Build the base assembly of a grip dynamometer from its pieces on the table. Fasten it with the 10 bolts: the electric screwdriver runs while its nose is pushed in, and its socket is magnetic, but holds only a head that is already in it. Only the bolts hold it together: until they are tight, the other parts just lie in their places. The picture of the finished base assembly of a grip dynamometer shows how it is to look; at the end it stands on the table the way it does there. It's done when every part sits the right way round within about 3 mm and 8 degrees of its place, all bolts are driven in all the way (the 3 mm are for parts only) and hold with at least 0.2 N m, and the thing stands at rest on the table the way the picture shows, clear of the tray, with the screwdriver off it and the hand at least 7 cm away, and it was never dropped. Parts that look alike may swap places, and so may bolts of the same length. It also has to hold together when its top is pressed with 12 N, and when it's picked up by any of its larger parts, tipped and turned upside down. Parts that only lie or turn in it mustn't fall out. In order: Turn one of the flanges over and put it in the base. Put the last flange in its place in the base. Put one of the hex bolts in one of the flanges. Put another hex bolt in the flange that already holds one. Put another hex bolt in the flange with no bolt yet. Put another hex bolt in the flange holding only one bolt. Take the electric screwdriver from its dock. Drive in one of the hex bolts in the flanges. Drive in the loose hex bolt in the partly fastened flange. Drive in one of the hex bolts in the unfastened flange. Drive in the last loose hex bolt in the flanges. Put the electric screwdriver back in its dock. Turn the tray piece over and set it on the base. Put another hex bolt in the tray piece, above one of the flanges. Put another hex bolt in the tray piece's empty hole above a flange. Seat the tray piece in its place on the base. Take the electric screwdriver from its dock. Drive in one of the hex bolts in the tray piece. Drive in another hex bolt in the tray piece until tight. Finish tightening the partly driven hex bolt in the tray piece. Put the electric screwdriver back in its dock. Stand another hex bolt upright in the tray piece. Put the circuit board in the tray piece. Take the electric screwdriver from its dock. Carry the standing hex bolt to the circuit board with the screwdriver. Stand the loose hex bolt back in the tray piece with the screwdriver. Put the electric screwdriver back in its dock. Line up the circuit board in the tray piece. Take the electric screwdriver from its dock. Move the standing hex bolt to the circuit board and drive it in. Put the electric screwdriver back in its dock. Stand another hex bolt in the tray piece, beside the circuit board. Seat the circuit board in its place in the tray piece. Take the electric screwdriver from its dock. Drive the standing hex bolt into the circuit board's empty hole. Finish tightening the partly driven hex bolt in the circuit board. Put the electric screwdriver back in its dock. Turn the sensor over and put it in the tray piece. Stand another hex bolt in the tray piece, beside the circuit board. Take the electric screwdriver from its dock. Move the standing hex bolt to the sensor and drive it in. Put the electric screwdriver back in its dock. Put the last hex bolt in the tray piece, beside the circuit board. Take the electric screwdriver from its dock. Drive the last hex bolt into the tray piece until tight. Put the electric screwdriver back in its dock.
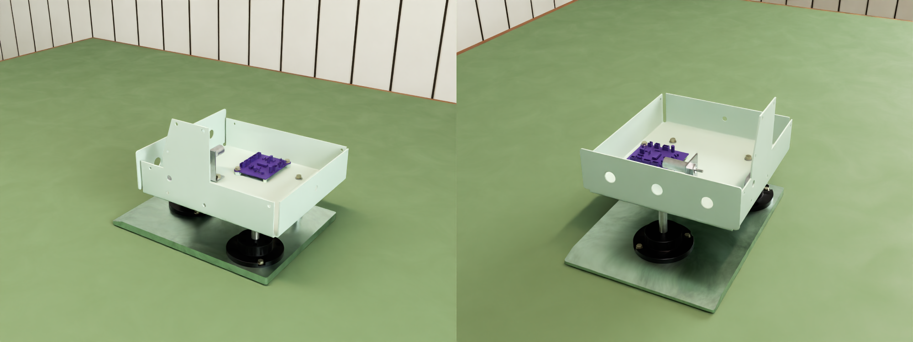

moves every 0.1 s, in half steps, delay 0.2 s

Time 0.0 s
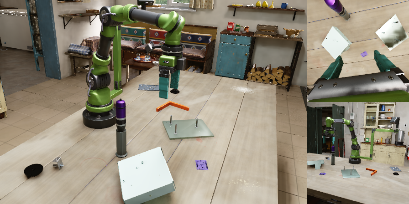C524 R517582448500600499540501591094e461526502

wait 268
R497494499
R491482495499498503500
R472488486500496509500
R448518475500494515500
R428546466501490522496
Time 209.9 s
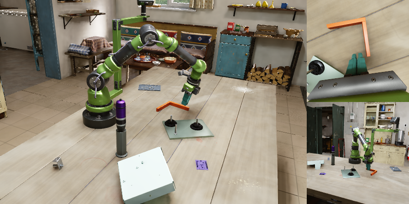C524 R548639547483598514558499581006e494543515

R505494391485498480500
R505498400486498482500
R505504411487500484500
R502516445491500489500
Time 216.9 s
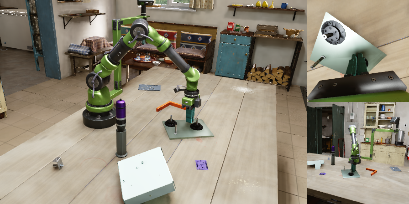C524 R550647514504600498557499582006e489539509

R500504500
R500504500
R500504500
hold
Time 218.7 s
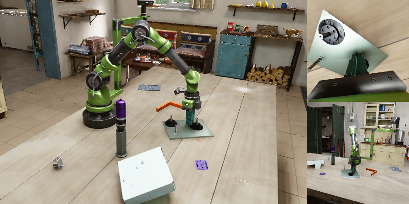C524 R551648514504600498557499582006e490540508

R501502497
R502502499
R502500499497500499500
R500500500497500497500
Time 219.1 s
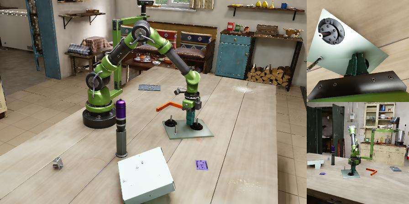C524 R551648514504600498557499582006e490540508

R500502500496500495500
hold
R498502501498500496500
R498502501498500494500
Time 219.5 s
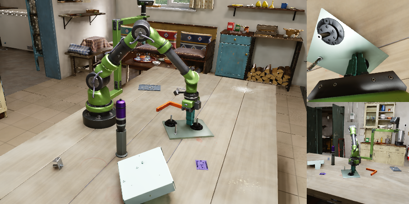C524 R551649514506600495557500582006e490540510

hold
hold
hold
hold
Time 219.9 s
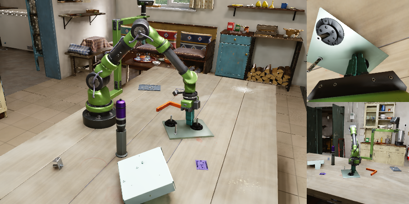C524 R551649514509599494557499582006e489539510

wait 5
R500502500497500499500
R500502500495500493500
R500504500493500490500
R500504500493500490514
R500504500496500495504
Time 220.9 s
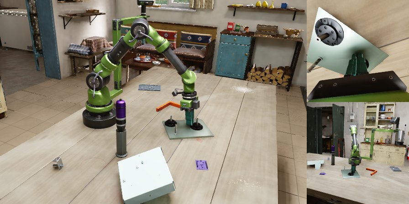C524 R551649514514599491557500582006e488538512

R500498500
R500484500
R500474500500500500518
R500472500
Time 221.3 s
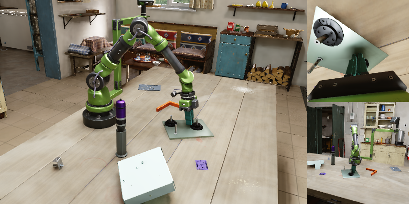C524 R551647514515598489557500582010e487537514

R500480500
hold
R502496499
hold
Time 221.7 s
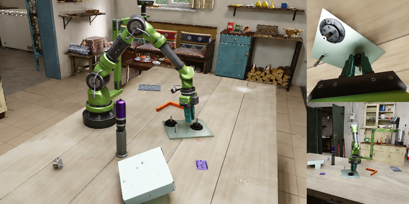C524 R551643514515598489557500582024e484535514

R500500500
hold
hold
hold
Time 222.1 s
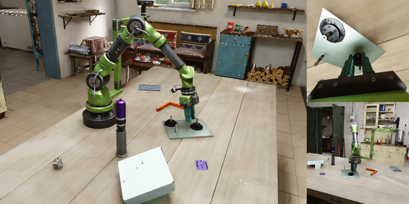C524 R551643514515598489557500582024e484535514

hold
hold
hold
hold
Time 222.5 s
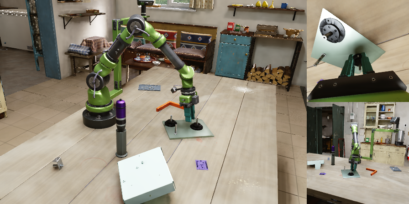C524 R551643514515598489557500582024e484535514

hold
hold
hold
hold
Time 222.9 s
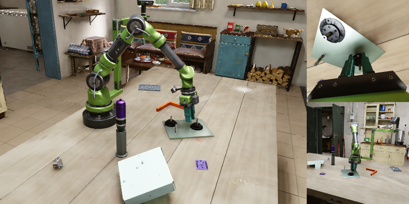C524 R551643514515598489557500582024e484535514

hold
hold
hold
hold
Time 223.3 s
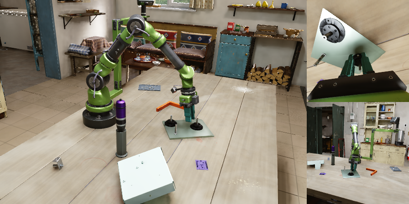C524 R551643514515598489557500582024e484535514

hold
hold
hold
hold
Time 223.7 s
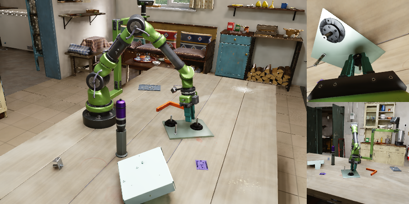C524 R551643514515598489557500582024e484535514

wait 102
R500498500
R495484509503500501500
R487470521503500503504
R470468546508500509500
R452472571513502514500
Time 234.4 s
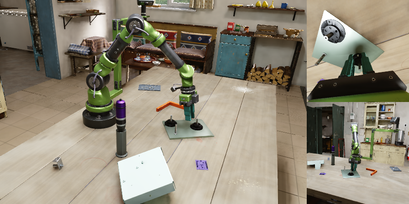C524 R549640516515598490557499582024e482533514

R443476586517504519500
R442476593520504520500
R439478596520504522500
R437482597520502522500
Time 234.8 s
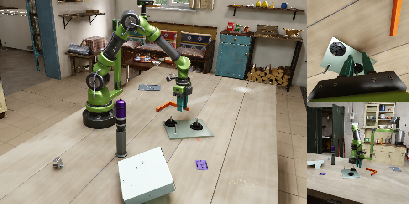C524 R539635532503600501559497581028e477530517

R439484596520502522500e494498502
R442486597520504522504
R444488596521504524500
R444490598521504524500
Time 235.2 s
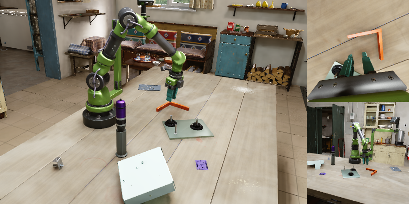C524 R524631555486597518562495578028e475529518

R448494601522504525500
R449496605522504525503
R454498605521502524500
R456498604521502524500
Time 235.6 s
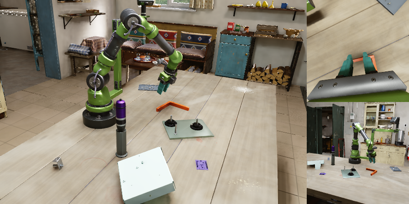C524 R514630574471591531565495576032e480531521

R458502603519504524500
R457506602518504523500
R459510601518504521500
R460514600518502521500
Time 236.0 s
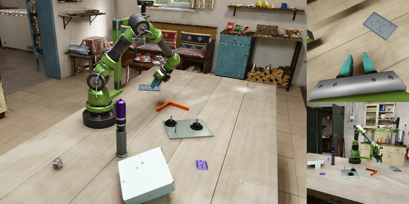C524 R503630599455578545567496574031e489538525

R463520601517502519500
R465524600517504519500
R465524600516504517500
R463524601516502517500e543570544
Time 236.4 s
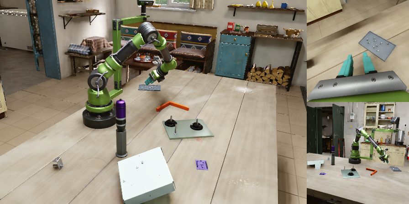C524 R496634618447566553569498573031e499548533

R464522594513502516500
R471522578513502514500
R480526554508502509500
R491528530504502505500
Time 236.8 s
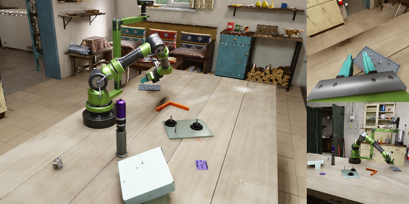C524 R488639639439552560570500572031e506562543

R498520512
hold
hold
hold
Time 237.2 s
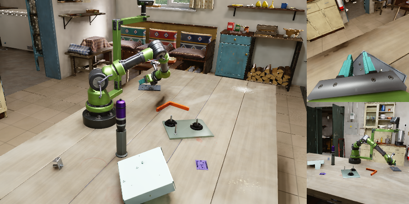C524 R487642641439551561570500571031e508567546

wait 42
R500502500500502500481
R500506500500504500500
R499510503500508500500
R499514503500512500500
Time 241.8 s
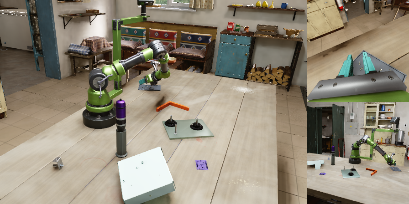C524 R487643641440551561571500570029e508567545

R501516502500514500500
R502516499500516500500
R502516499500514500500
R502514499500512500500
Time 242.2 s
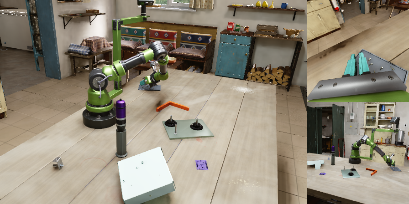C524 R487646641446551567578500563012e509568543

R500512500500508500500
R500508500502506499500
R500506500502504499500
hold
